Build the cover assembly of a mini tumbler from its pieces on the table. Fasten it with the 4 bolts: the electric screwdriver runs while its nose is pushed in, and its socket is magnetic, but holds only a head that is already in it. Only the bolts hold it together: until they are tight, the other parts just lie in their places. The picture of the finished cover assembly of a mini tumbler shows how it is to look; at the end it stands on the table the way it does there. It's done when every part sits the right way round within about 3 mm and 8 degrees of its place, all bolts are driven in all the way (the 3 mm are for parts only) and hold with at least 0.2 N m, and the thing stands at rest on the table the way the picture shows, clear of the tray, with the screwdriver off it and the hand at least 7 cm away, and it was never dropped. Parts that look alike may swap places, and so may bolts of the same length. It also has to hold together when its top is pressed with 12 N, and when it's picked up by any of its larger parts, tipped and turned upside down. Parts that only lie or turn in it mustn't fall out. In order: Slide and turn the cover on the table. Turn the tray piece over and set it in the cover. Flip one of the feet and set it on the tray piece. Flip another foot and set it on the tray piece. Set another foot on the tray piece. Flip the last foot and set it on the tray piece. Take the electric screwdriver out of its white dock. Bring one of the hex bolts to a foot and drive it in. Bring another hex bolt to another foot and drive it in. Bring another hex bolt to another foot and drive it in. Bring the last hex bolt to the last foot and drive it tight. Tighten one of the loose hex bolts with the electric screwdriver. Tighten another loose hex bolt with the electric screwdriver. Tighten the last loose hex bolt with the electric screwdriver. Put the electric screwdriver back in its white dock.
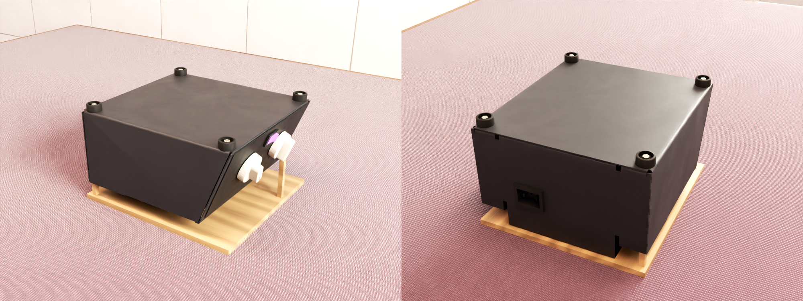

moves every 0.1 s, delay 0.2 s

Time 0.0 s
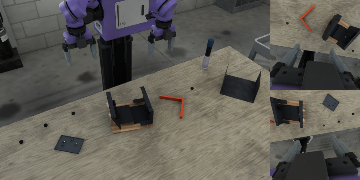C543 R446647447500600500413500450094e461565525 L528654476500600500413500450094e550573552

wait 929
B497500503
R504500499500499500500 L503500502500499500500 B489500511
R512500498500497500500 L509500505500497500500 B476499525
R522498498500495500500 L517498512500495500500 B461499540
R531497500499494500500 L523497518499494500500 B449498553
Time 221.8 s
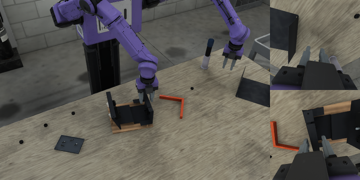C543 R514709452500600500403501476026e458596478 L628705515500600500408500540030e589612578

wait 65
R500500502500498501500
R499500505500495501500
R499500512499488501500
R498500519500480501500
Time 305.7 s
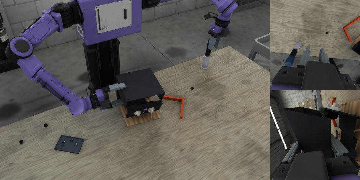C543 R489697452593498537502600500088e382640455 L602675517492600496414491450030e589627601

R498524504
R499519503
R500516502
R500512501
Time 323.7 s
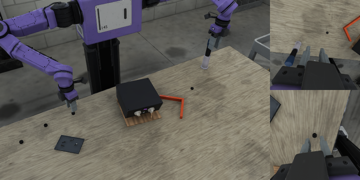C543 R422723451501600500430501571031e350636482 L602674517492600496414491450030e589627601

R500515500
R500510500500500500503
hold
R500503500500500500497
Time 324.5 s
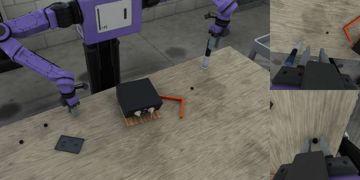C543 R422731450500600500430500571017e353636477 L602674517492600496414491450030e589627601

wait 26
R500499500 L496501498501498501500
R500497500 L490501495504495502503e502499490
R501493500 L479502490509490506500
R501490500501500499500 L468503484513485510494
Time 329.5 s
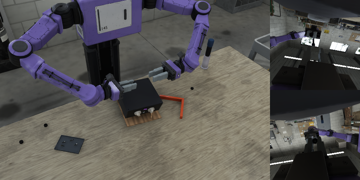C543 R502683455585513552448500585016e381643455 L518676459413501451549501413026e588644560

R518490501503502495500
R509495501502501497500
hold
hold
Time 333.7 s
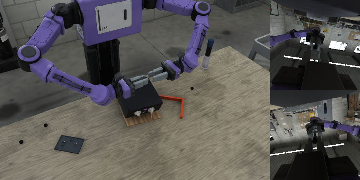C543 R513676455587500550450500587016e390648453 L518676458413500450550500413026e588645561

L487500493
L490500494
L495500497
hold
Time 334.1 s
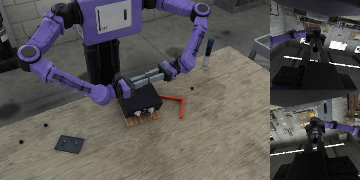C543 R512676455587500550450500587016e390648453 L513676456413500450550500413026e587646558

L499499500500500500474
hold
hold
hold
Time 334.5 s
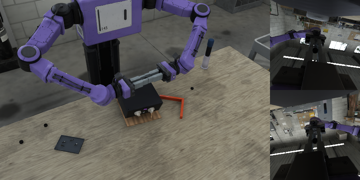C543 R512676455587500550450500587016e390648453 L513676455413500450550500413016e587646557

L499500500
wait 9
R501500500500500500515
R501500500500500500511
hold
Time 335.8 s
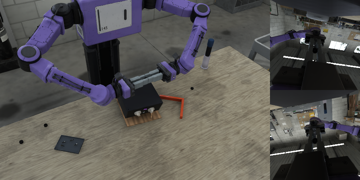C543 R512676455587500550450500587018e390648453 L512676455413500450550500413016e587646557

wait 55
R500500500
R499500500 L500500501
R497500499 L501500502
R495500498 L504500503
R490501496499500501500 L505502506501502497500
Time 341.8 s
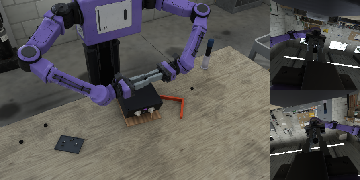C543 R512676455587500550450500587027e390648453 L512676455413500450550500413016e587646557

R483504493498500504500 L505505510504504491500
R472508490496500507505 L503510516508507483500
R459513487494500511500 L501515522512509474500
R449516484492500514500 L499520528515512465500
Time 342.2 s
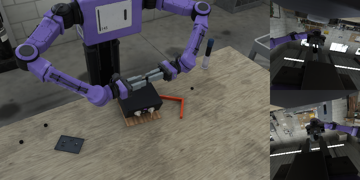C543 R509677453587503550450500587027e388647453 L514677458412506452548500412016e588644558

R442519482491500516500 L499523532516514458500e488424485
R439521481490499518500e466482518 L501525535516516453500
R437522480490499519500 L504525535515516451500
R436524479490499519500 L506524534513516450500
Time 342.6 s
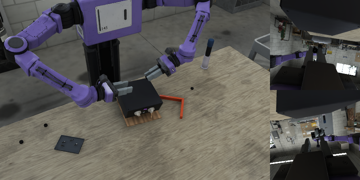C543 R491683448585521548451500587032e377640457 L513684467418547469534499406016e587625556

R436524478490500519504 L507522533510516449500e430418467
R435524478489500519503 L508520531508515451500
R434523478489500520500 L508517528505514455500
R433522479489499520500 L508513523503511463500
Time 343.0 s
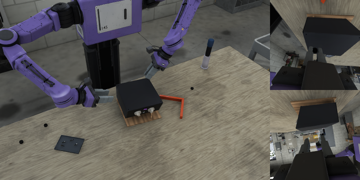C543 R469691440578545544451500587036e367636463 L515692479455589492515499401016e572596546

R434522480490499520500 L506508518502509472500
R434521480490499519500 L505505512501506482500
R434520479489500519500 L502502506501503491500
R433519478489500520500
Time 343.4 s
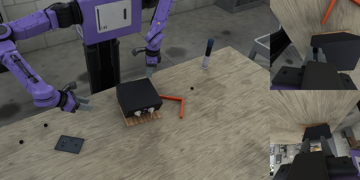C543 R447698432565566537450500587035e359634470 L517696486495600500502500400016e544579538

R433519479489500520500
R433519479490500520500
R433519479490500520500
R433519478490500520500
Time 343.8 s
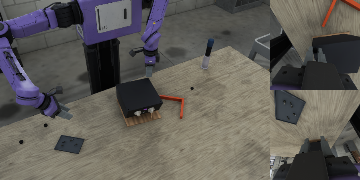C543 R424705425549583527450501587035e354634476 L517697487500600500500500400016e538577537

R432519477489499520500
R432519477489499520500
R431518476489500520500
R434517477490500519500
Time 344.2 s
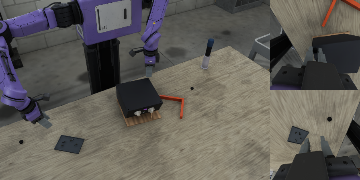C543 R401712417529594516450500587035e351635480 L517697487500600500500500400016e538577537

R440515479491500517500
R451513483492500514500
R464509487494500511500
R477506492496500507500
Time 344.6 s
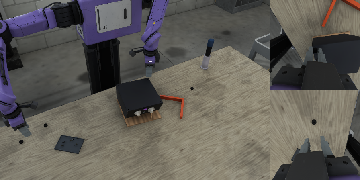C543 R379717409509600505450500587035e350636482 L517697487500600500500500400016e538577537

hold
R496501499
R499500500499500501500
hold
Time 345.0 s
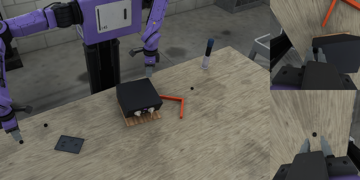C543 R371720407501600500450500587035e350636482 L517697487500600500500500400016e538577537

hold
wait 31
L500502500
L499505500
L497510500
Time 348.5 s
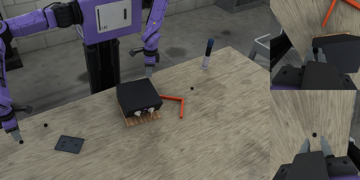C543 R371720407500600500450500587035e349636483 L517697487500600500500500400016e538577537

L496513500
L497513500e498507491
L499511500
L500508500
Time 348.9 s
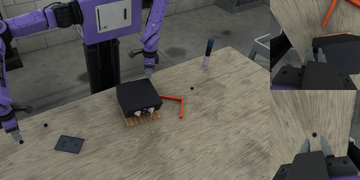C543 R371720407500600500450500587035e349636483 L516700487500600501500501400016e537579535

L501505500
hold
hold
hold
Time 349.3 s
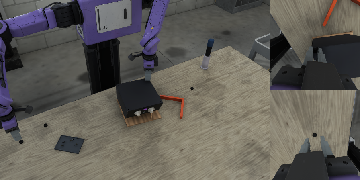C543 R371719407500600500450500587035e349636483 L516703487500600500500500400016e537580533

hold
hold
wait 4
L501502500500500500514
L501502500500500500511
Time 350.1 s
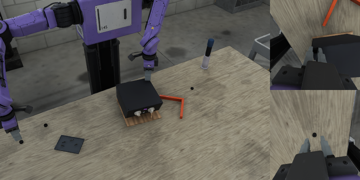C543 R371720407500600500450500587035e349636483 L516703487500600500500500400016e537580533

hold
L500496501
L500490501
L502485501
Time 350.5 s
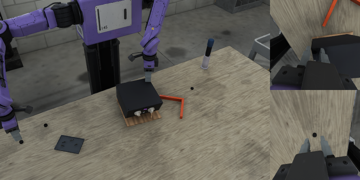C543 R371720406500600500450500587035e349636483 L516703487500600500500500400030e537581533

L504482501
L504486501
L502491501
hold
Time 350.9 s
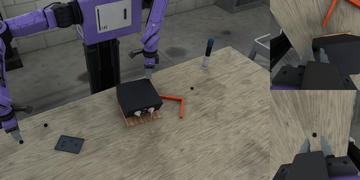C543 R371720407500600500450500587035e349636483 L517698488500600500500500400027e538578536

hold
hold
hold
hold
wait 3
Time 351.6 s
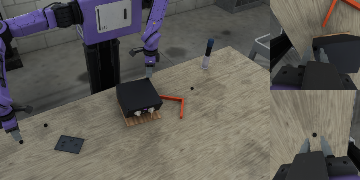C543 R371720407500600500450500587035e349636483 L517697488500600500500500400027e538577537

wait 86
R500501500
R501505500
R501511500500500500496
R502518500
R502522500500499500495
R501522500
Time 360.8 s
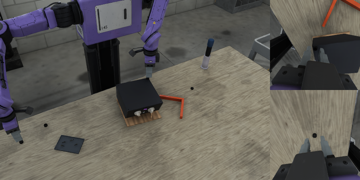C543 R371722407500600500450500587031e350636482 L517697488500600500500500400027e538577537

R500518501
R500513500
R500507500
hold
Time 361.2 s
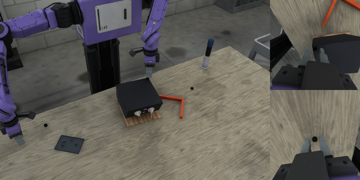C543 R371729407500600500450500586030e352636479 L517697488500600500500500400027e538577537

R501501500
R501500500500500500470
hold
hold
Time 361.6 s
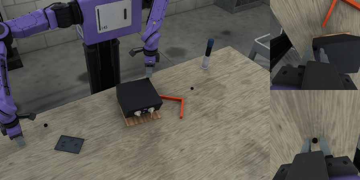C543 R372730406500600500450500586030e352636478 L517697488500600500500500400027e538577537

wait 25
L500500500500500501500
R500498501 L500499498500499504500
R500495501 L499497495500497509500
R501491501 L497494490499494517500
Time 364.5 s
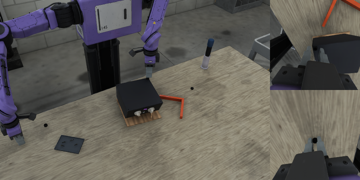C543 R372730406500600500450500586015e353636478 L517697488499600500500500400027e538577537

R503487501500500499500 L496491485498491526503
R511483503502500497500 L496488479497489534500
R521481506503500495500 L497485475496487539496
R537480511506500491500 L498484473494487542500e577565527
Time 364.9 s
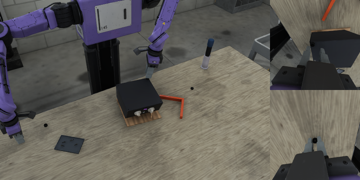C543 R372728407501600500450501586015e352636479 L516695484478597498507500400030e550581540

R548481515507500487500 L498482472492486543500
R559480519509500484500 L500481472490486543500
R564479521510500482500 L501479471489486543500
R567478522511500481500 L503478470487486543500
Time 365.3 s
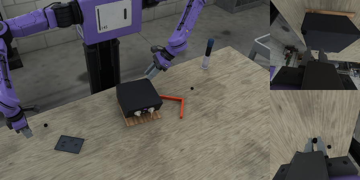C543 R385721411512599506450501586015e351636480 L515689474436575484523500403026e576601548

R568478522511500481500 L504478469485486541500
R569479523511500481500 L506479472484486537500
R569479523511500481500 L506481476485487532500
R568479523511500480500 L505485482488490525500
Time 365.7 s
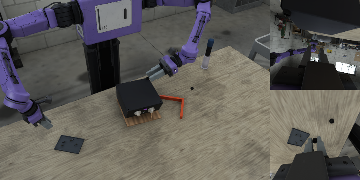C543 R407713418532593518450500587015e352635479 L516681464413533463539500408026e588626557

R567479522511500480500 L503489488491493518500
R568478523511500480500 L501493493
R568476523511500481500 L500496497498498505500
R568475523511501481500e514500485
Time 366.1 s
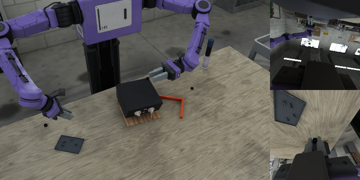C543 R431706427552580530450500586015e355633474 L518677458413502451549500413026e588642560

R567475523511501481500
R566475523511501480500
R566475522510500480500
R566476521510500480500e523504480
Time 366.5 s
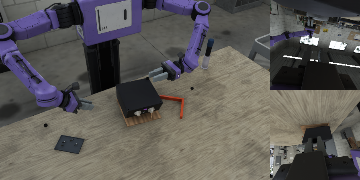C543 R454698435567563539450500587015e360633469 L518676458414500450550501414026e588645560

R566478521510501481500
R566478521511501481500
R566477521511501481500e531514480 L500500500
R566477522511501481500 Le499499499
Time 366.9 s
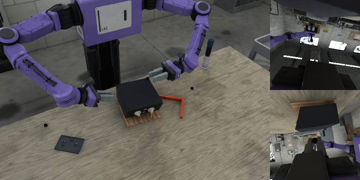C543 R476690443579541546450500586015e368633462 L518676458413500450550501413026e588645560

R564476521510501481500e535522483
R559477519509501482500
R550482516508501484500
R538487511507501488500
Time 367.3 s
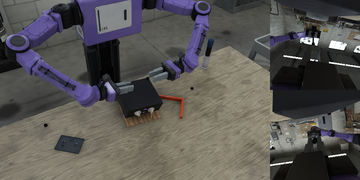C543 R499681450585517550450500586015e380637455 L518676458413500450550500413026e588645560

R527491507505501492500
R515495504
hold
hold
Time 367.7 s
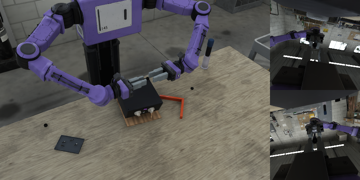C543 R511677454587501550450500587015e390644452 L518676458413500450550500413026e588645560

R500500500
hold
hold
hold
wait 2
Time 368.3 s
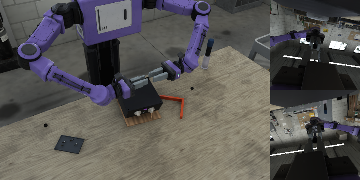C543 R512676455587501550450500587015e391645452 L518676458413500450550500413026e588645560

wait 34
L498500499
L496500497
L492500495
L489500494
L488500494
L489500495
